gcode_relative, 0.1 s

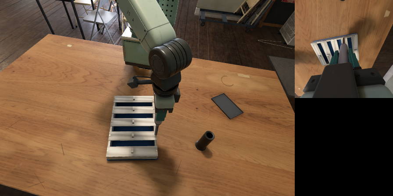R 501 150 224, 1 0 -100, 97 25 1, 30. Camera 777 154 651, -61 -11 -79, -22 97 4

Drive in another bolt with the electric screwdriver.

G91 G1 X-0.4 Y-0.8 Z-0.5 A0.0 B0.0 C0.0 S0.0
